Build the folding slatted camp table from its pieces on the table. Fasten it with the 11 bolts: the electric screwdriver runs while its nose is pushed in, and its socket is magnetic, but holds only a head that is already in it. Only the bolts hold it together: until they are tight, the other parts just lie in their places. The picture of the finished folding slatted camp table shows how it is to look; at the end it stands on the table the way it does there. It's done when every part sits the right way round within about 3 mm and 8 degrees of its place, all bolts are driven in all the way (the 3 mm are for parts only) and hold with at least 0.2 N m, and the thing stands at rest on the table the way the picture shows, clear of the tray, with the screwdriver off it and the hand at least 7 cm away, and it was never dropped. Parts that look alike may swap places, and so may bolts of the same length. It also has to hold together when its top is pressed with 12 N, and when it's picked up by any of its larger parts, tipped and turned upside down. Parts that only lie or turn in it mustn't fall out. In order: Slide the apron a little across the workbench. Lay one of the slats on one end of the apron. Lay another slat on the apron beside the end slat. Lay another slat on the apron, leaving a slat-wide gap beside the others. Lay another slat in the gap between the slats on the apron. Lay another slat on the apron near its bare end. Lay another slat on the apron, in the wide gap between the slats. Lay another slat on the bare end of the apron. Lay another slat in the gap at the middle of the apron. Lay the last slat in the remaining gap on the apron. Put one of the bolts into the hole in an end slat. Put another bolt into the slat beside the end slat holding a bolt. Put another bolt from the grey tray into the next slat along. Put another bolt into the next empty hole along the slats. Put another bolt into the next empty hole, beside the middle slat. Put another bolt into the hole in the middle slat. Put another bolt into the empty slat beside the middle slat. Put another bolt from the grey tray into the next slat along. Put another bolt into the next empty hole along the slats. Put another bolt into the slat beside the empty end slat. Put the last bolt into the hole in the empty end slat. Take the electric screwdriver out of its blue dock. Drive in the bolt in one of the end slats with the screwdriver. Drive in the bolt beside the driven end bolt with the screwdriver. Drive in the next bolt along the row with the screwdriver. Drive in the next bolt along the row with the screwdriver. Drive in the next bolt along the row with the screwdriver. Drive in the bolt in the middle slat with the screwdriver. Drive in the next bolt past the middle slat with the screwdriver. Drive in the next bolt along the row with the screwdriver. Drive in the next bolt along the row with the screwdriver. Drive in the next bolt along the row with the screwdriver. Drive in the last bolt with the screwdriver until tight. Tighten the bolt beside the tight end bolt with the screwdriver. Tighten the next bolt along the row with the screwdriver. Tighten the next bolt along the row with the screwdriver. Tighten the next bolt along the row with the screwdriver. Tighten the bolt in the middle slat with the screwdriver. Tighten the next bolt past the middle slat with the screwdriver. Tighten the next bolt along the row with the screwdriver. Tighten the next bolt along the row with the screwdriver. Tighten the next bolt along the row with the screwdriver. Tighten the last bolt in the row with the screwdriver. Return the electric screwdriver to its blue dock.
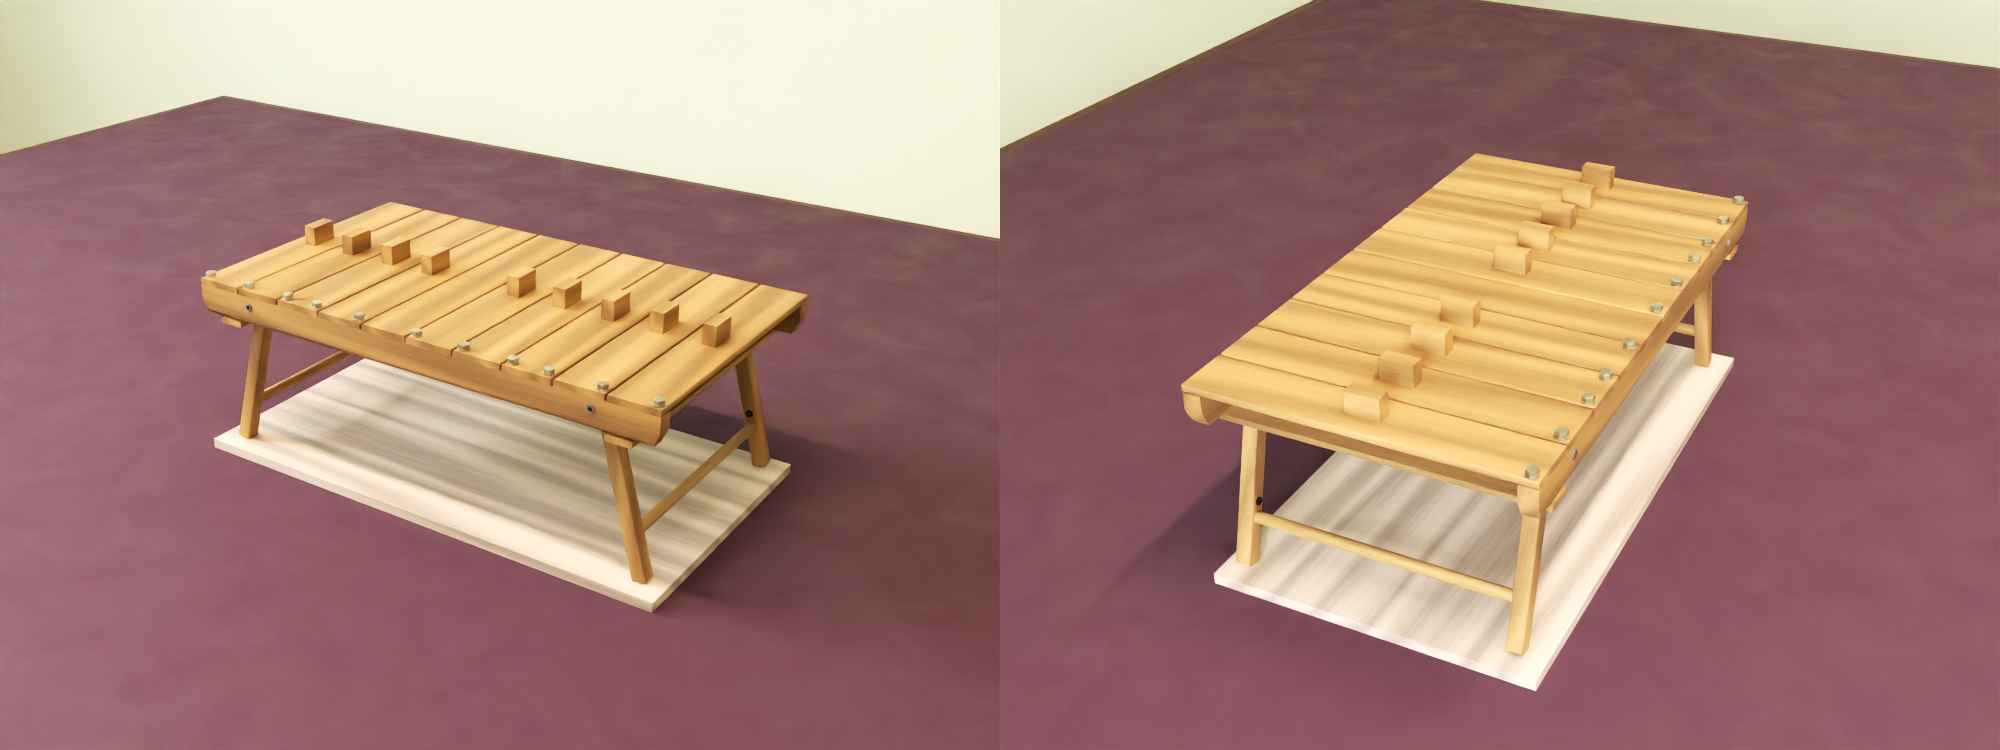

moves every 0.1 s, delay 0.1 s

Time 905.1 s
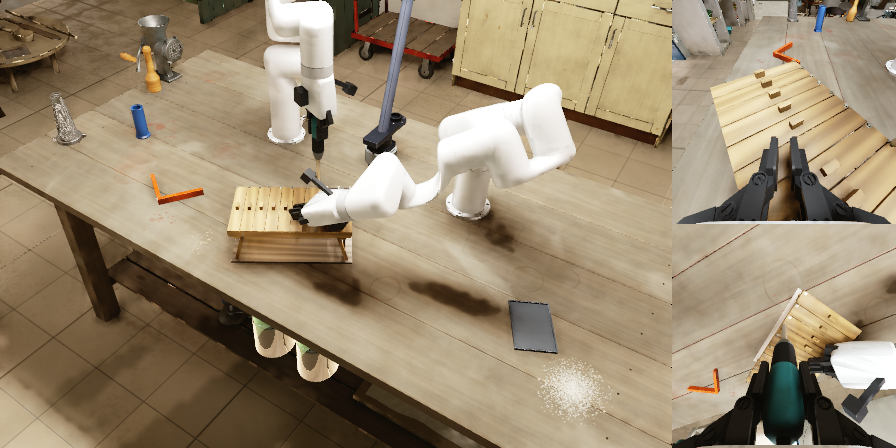C541 R491709585500600499552499415031e465641689 L477748554426549545552500586012e612673542

hold
hold
hold
hold
hold
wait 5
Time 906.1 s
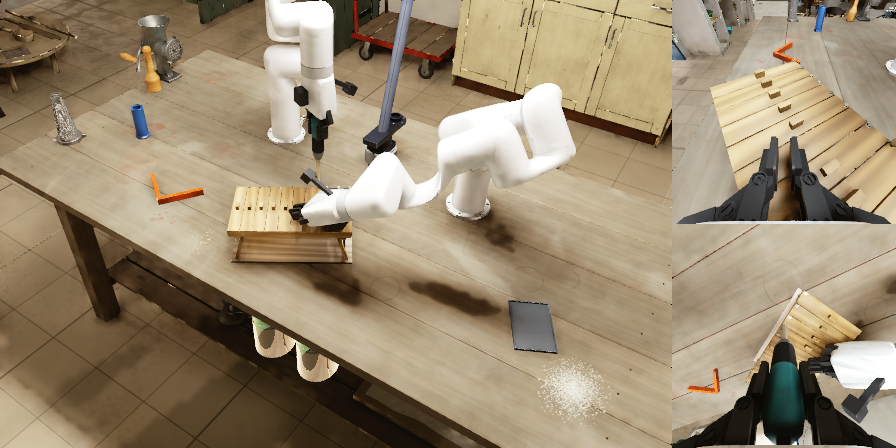C541 R491709585500600499552499415031e465641689 L477748554426549545552500586012e612673542

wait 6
R500504501
R500505501
R499507501
R499508502
R500508502
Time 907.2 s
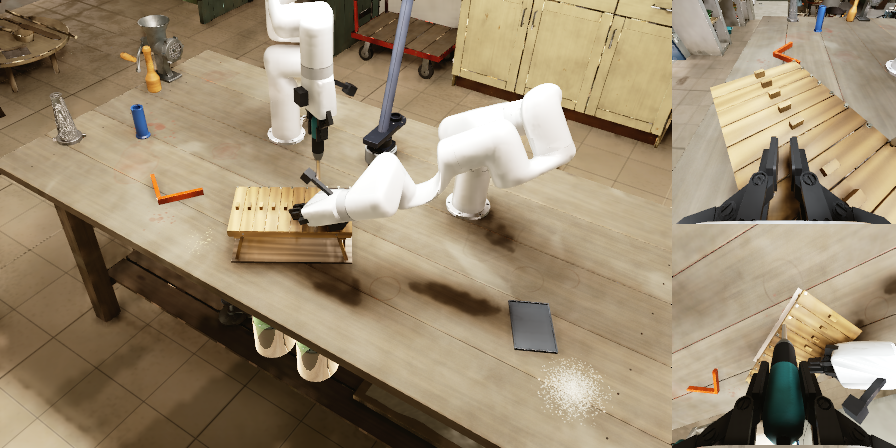C541 R491710585500600499552499415031e465641689 L477748554426549545552500586012e612673542

R500507502
hold
hold
hold
hold
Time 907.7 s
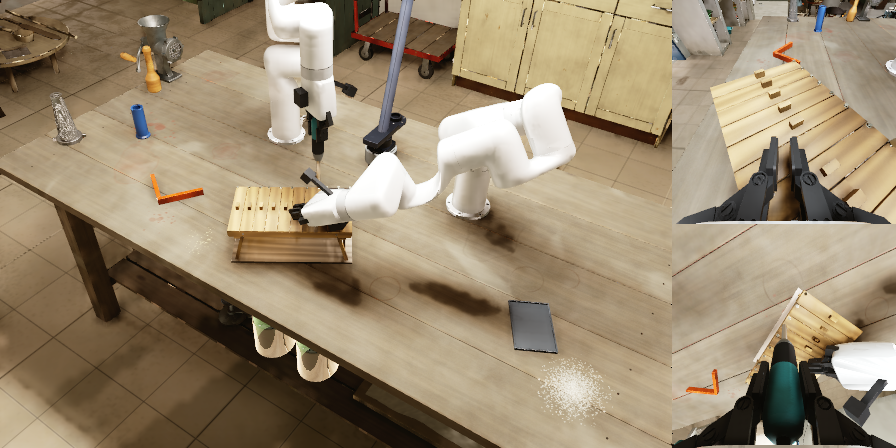C541 R491710585500600499552499415031e465641689 L477748554426549545552500586012e612673542

hold
hold
hold
hold
hold
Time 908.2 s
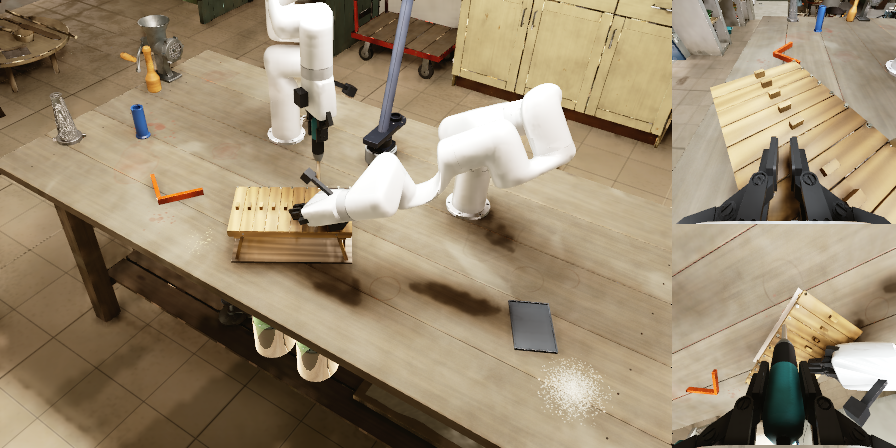C541 R491710585500600499552499415031e465641689 L477748554426549545552500586012e612673542

hold
hold
hold
hold
hold
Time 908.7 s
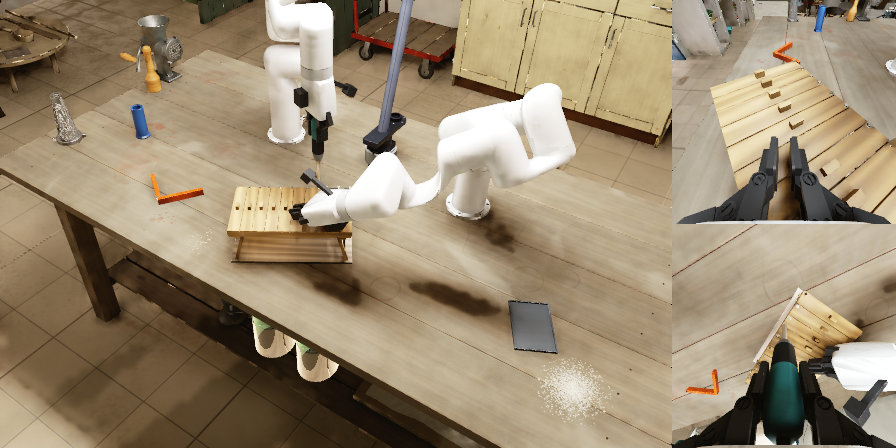C541 R491710585500600499552499415031e465641689 L477748554426549545552500586012e612673542

hold
hold
hold
R499505501
hold
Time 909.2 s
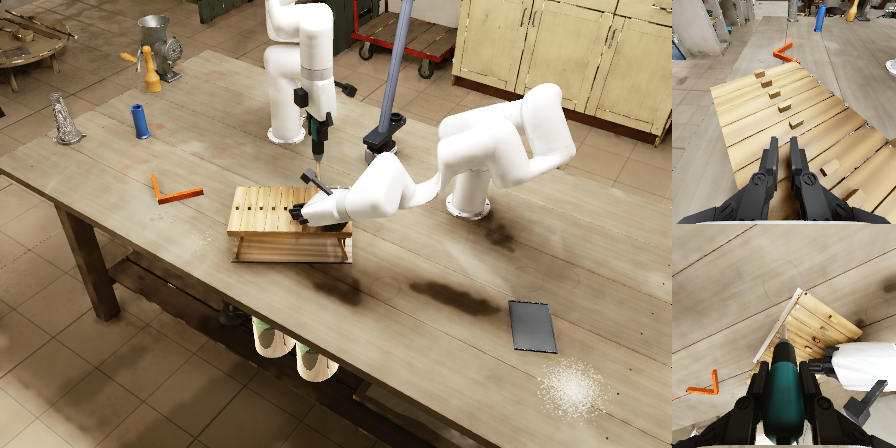C541 R491710585500600499552499415031e465641689 L477748554426549545552500586012e612673542

hold
hold
hold
hold
hold
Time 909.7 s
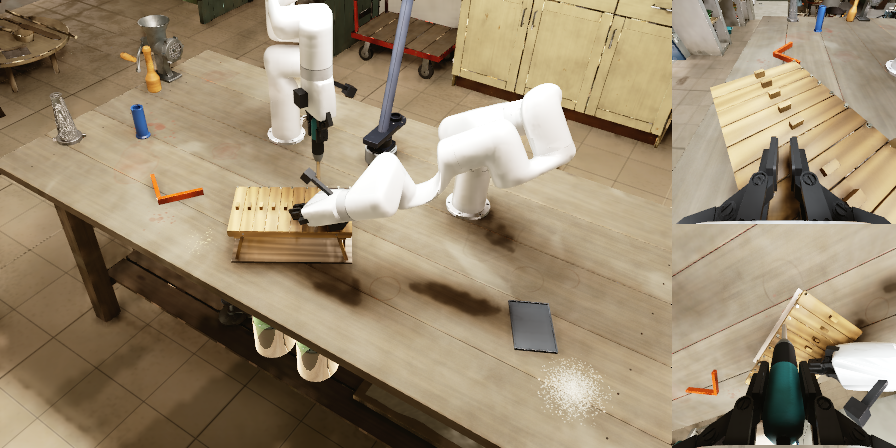C541 R491710585500600499552499415031e465641689 L477748554426549545552500586012e612673542

hold
R500504501
hold
hold
hold
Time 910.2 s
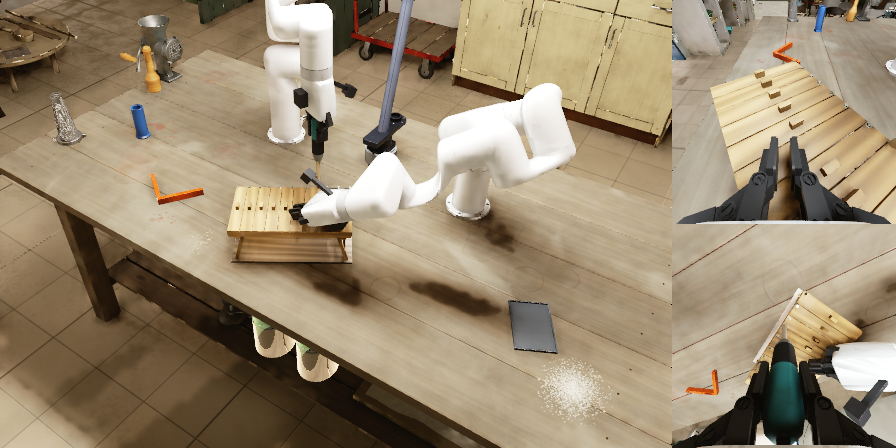C541 R491710585500600499552499415031e465641689 L477748554426549545552500586012e612673542

hold
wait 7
R500503501
R500500500
R500498499
R500497499
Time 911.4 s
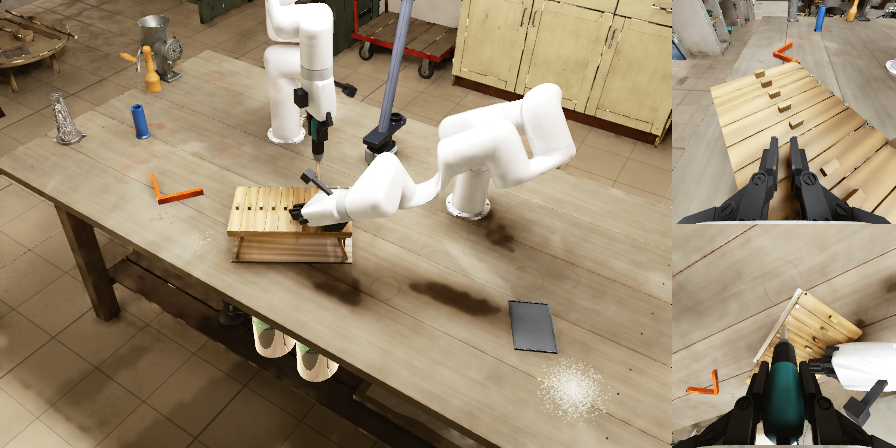C541 R491710585500600499552499415031e465641689 L477748554426549545552500586012e612673542

R500494500
R500490500
R503488500
R508492500
R513497500
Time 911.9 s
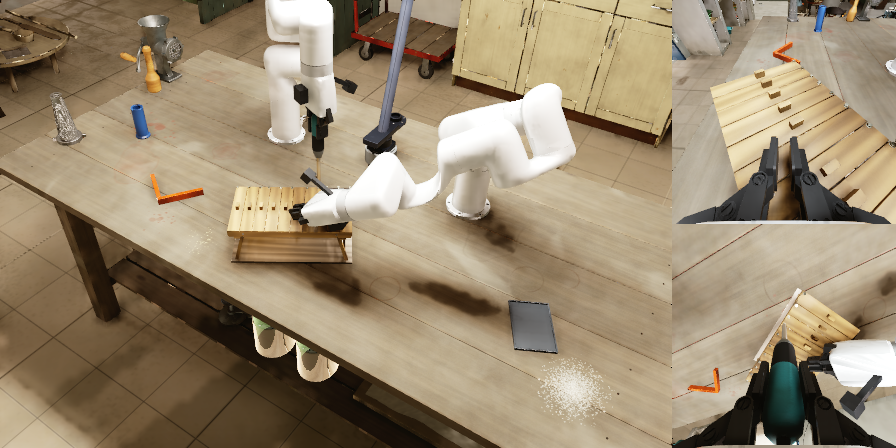C541 R491707585500600500552500415031e465641688 L477748554426549545552500586012e612673542

R514498499
R510502499
R505505500
R501504500
R500503500
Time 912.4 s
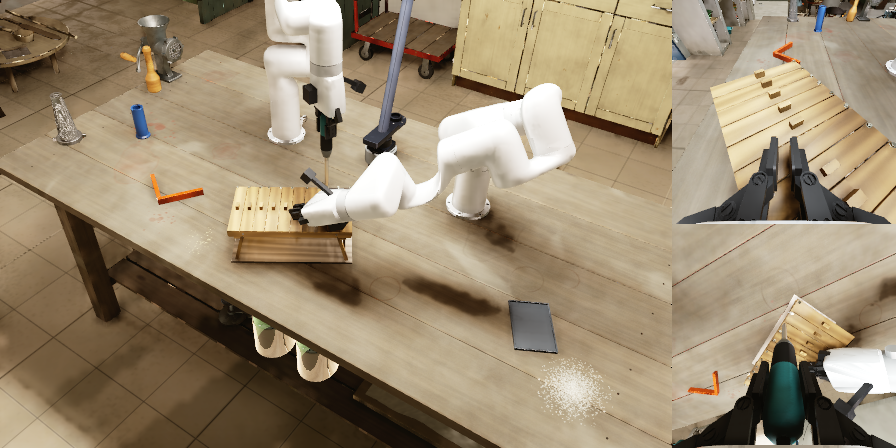C541 R496708585500600500552500415031e465641687 L477748554426549545552500586012e612673542

R500501500
R500501500
R500501500
hold
R500501500
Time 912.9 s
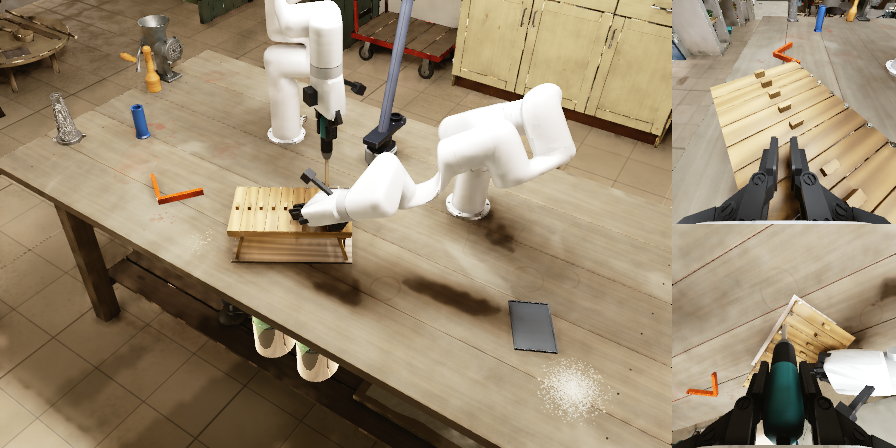C541 R496709585500600500552500415031e465641687 L477748554426549545552500586012e612673542

R500502500
R500503501
R500504501
hold
hold
